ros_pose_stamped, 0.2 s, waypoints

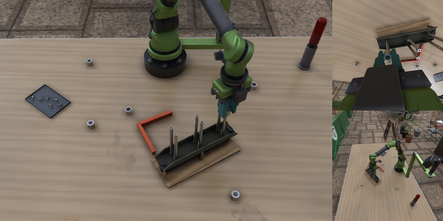R 406 185 200, 0 -1 -100, 50 -87 1, 23. Camera 1025 34 956, -63 -2 -78, -1 100 -2
pose: {position: {x: 0.4063, y: 0.1851, z: 0.2005}, orientation: {x: 0.966, y: 0.259, z: 0.000, w: 0.003}}
gripper: {position: 0.0233}

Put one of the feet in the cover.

pose: {position: {x: 0.4072, y: 0.1850, z: 0.1994}, orientation: {x: 0.966, y: 0.259, z: 0.001, w: -0.002}}
gripper: {position: 0.0404}
